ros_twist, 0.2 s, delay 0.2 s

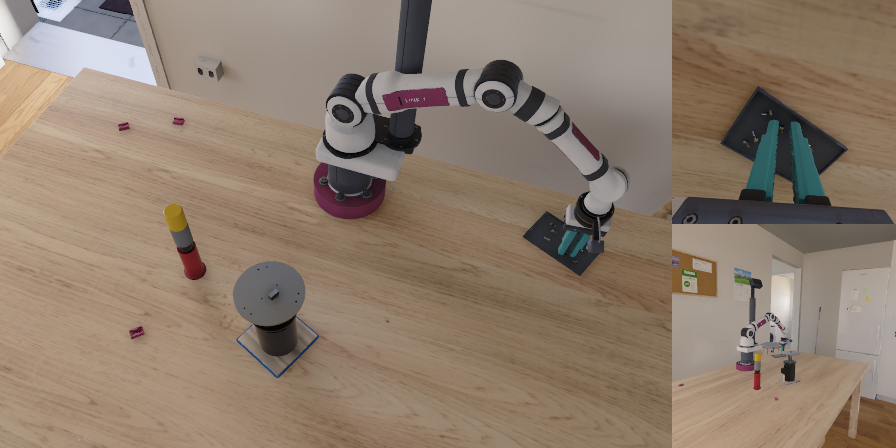R 15 508 30, -6 -1 -100, 12 -99 0, 13. Camera 844 283 1118, -54 -20 -82, -34 94 -1

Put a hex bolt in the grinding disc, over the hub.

twist: {linear: {x: -0.007, y: 0.003, z: -0.030}, angular: {x: 0.01, y: -0.04, z: -0.04}}
gripper: {position: 0.013}
